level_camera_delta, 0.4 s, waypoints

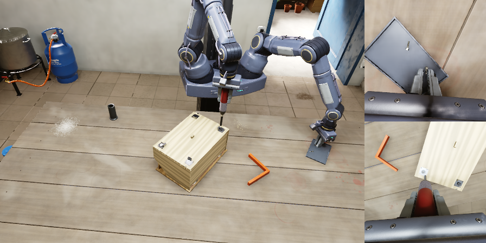R 190 709 931, 1 100 1, -97 1 26, 32. L 721 1018 955, 0 100 0, -16 0 99, 9. Base. Camera 1033, 1 67 74, 100 -1 0

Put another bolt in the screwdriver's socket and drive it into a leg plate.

R497499499500500500490 L500501500500500500501
